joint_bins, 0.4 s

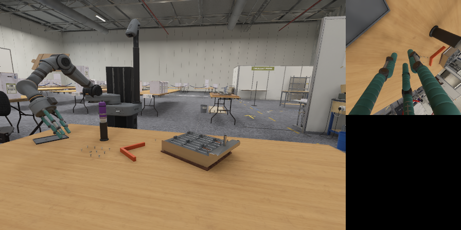R joints 26 -16 44 93 26 71 -130, 606 47 819, 1 64 -77, -94 27 21, 34. Torso joints 632. Base. Camera 1300 749 1086, -96 -18 -19, -19 98 2

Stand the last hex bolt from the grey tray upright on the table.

131 121 117 127 103 118 104 67 128 128 128 128
